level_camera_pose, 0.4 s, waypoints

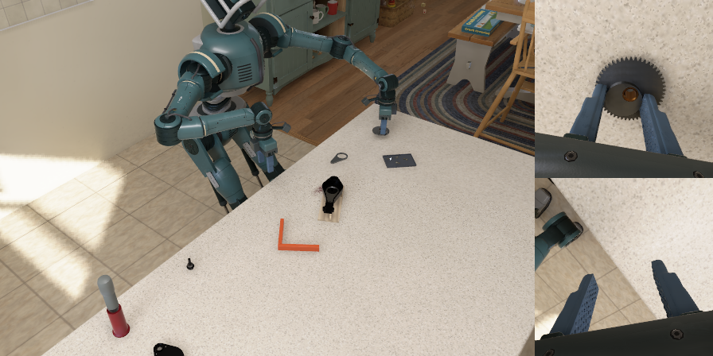R -47 1066 1474, 4 100 3, 48 1 -88, 57. L 436 1161 1829, 0 100 0, 18 0 98, 36. Base. Camera 1199, -2 61 79, 100 4 0
R488767618504600503548501412057 L609790707500600500518500598036 B500500500

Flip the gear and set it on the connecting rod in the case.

R494765623518597518559504419055 L602780703487598488505513599000
